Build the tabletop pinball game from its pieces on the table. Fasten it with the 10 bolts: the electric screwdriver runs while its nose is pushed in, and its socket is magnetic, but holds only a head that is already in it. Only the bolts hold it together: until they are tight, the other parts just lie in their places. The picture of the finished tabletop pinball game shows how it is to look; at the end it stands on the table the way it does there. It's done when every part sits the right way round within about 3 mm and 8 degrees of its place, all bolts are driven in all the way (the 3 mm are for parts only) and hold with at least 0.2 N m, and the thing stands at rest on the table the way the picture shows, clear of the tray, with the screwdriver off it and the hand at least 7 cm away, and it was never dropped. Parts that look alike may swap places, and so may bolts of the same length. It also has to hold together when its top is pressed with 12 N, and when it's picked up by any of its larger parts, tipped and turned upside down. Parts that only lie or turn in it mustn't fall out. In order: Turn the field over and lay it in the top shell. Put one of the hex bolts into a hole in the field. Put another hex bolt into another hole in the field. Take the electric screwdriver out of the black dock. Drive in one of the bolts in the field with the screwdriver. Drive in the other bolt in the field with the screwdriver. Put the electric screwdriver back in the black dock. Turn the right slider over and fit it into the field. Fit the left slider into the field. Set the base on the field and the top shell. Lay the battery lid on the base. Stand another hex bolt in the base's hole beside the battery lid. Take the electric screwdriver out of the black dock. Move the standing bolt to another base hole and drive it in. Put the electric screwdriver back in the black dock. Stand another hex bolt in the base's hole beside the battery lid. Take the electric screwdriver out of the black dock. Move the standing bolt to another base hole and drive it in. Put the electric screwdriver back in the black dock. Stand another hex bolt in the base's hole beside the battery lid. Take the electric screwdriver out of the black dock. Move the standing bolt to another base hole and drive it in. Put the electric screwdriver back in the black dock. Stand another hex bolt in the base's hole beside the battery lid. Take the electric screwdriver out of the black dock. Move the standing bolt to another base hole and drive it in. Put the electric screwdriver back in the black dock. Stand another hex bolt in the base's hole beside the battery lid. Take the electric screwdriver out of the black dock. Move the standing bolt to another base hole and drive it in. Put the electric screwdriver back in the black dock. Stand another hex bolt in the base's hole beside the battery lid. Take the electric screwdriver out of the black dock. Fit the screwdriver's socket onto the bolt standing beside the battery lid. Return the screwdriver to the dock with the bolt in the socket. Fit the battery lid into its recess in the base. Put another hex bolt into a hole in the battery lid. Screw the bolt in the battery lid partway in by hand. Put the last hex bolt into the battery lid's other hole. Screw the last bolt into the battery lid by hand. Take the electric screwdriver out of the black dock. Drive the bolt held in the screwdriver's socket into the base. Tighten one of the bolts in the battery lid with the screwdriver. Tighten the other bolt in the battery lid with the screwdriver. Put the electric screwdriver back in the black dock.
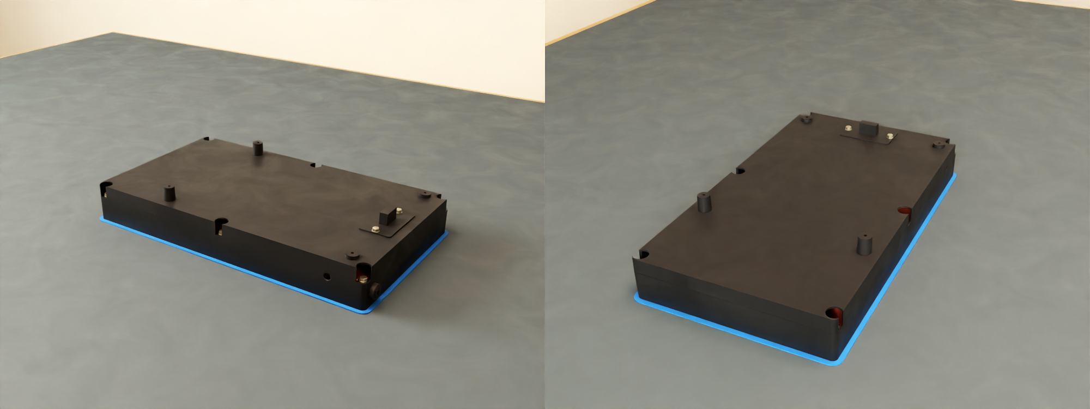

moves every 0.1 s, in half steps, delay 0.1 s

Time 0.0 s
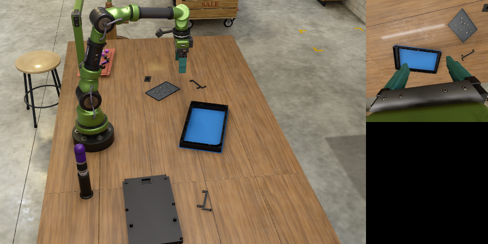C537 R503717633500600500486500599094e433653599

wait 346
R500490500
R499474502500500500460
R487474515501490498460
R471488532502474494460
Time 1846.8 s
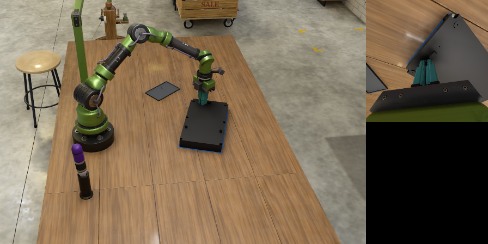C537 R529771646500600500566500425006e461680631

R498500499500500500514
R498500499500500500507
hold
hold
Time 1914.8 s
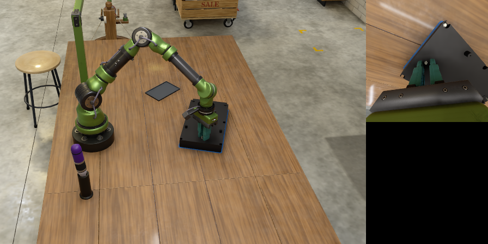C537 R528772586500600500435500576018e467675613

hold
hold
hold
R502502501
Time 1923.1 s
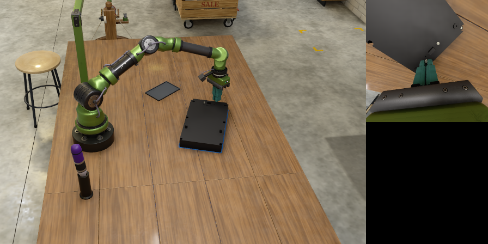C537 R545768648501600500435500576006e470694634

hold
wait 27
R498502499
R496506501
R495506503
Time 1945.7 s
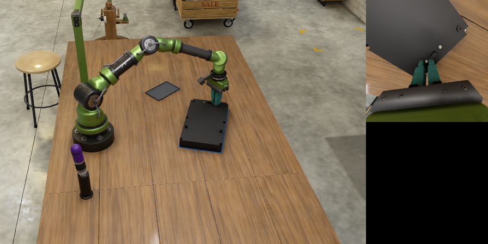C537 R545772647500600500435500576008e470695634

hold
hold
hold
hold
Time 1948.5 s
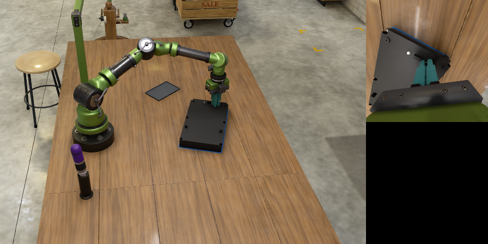C537 R544772643499600500588501548006e467702642

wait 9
R500502500499500497515
R500502500499500497506
hold
hold
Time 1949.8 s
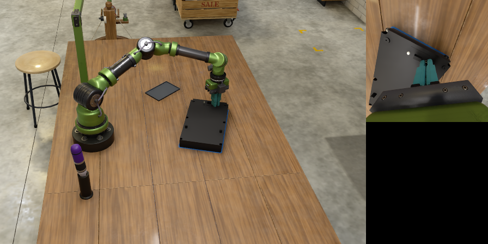C537 R544772643500600500588500548006e467702643

hold
hold
R501500503500494500500
R503498503500472500500
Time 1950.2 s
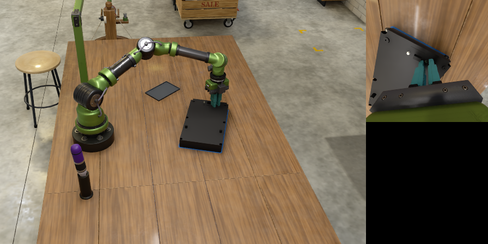C537 R544772643500600500588500548012e467702643

R505498504500448500500
R504498506500426500500
R504500506500410500500e509492486
R504498508500402500500
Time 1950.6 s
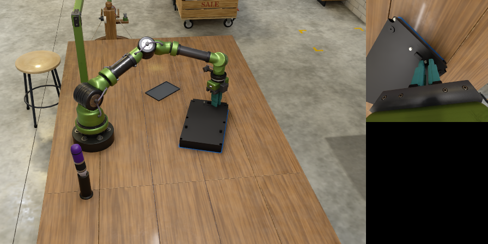C537 R545772644500600500565500576012e468700641

R504500508500400500500
R502500507500400500500
R498498508500404500500
R496498507500414500500
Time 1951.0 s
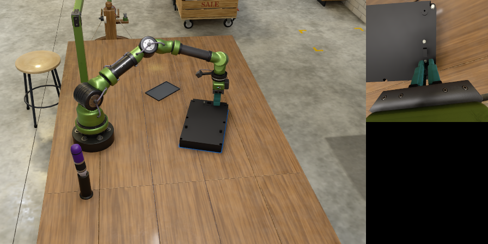C537 R545772646501600500495500600012e469698637

R498500506500424500500e502494494
R499500504499442502500
R497500503500460500500
R497500501500480500500
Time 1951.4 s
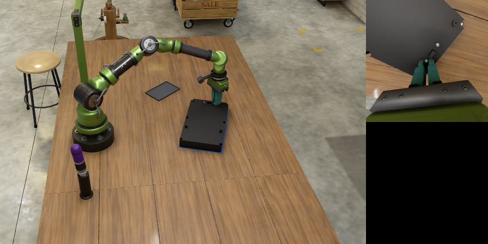C537 R545771647500600500442500582012e470696635

hold
hold
hold
hold
hold
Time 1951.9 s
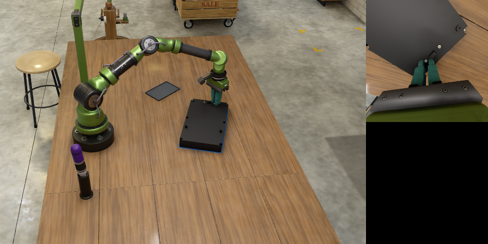C537 R545771647500600500435500576012e470695635

hold
hold
hold
R500500500500500500488
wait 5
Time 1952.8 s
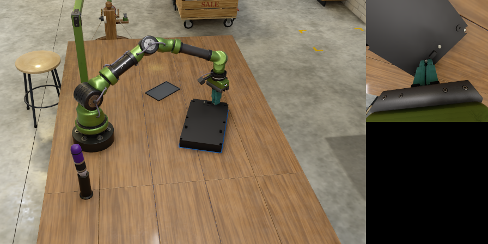C537 R545771647500600500435500576006e470695635

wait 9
R499502502
R499504502500506500500
R500504500500522500500
R503504499500544500500
R503504497502564501500
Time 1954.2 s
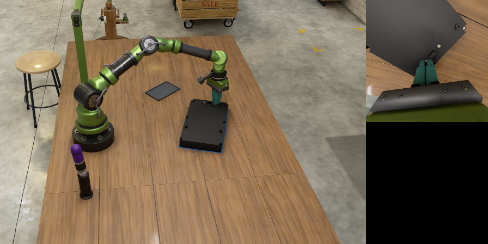C537 R545771647500600499441501581006e470695635

R503504497501576498500
R502504494500586500500
R500504494500594500500e494518517
R500504494501598498500
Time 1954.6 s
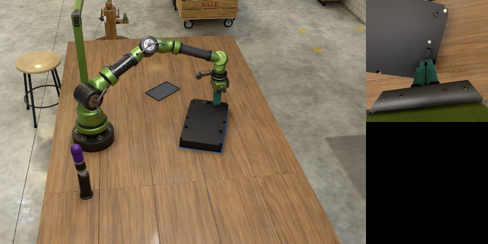C537 R545771646500600499492501600006e470697637

R498502493501598498500
R498502493500594500500
R496504494500588500500
R497504497500576500500e492518518
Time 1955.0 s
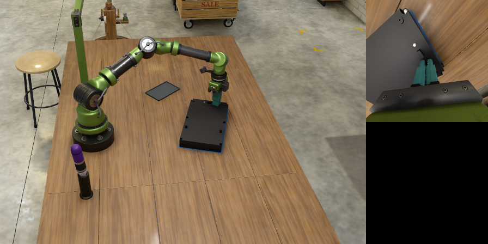C537 R545771644500600500560500580006e468700640

R499504497500558500500
R500504500501532498500
hold
hold
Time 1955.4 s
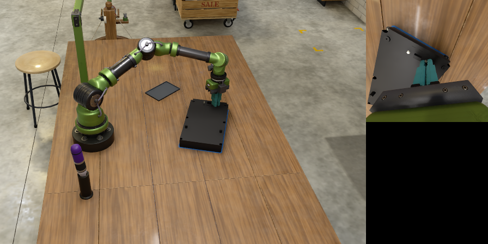C537 R544771643500600500587500549006e467703643

R502504501500500500500
hold
hold
hold
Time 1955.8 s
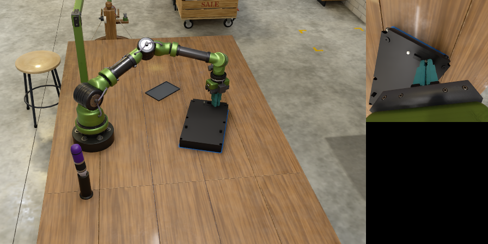C537 R544771643499600500588501548006e467703643

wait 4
R502502501
hold
R502502501501500498514
R502502501501500498506
hold
hold
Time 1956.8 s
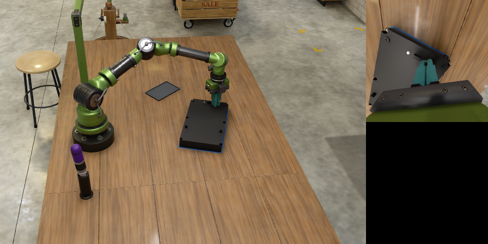C537 R544771643500600500588500548007e467703643

R500500500500498500500
R502500501500478500500
R504498501500452500500
R503498503500428500500
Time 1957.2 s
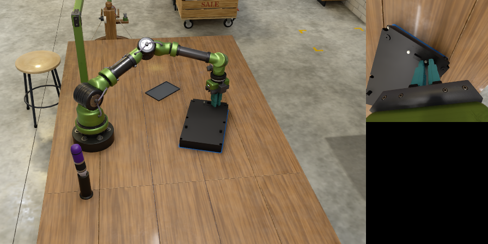C537 R544772643500600500581500558012e467702642

R505500504500414500500
R504500506500404500500e506490487
R502500507500400500500
R501500509500400500500
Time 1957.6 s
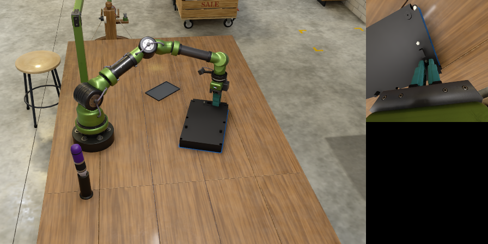C537 R545772645500600500528500596012e469700639

R501498509500402500500
R500500506500410500500
R496500505500422500500
R496500505500440500500
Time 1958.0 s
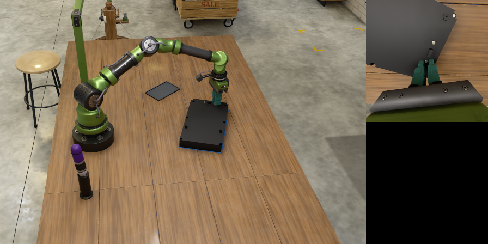C537 R545772646500600500459500591012e470697636

R496500505500456500500
R499500502500476500500e497500501
R500500500500492500500
hold
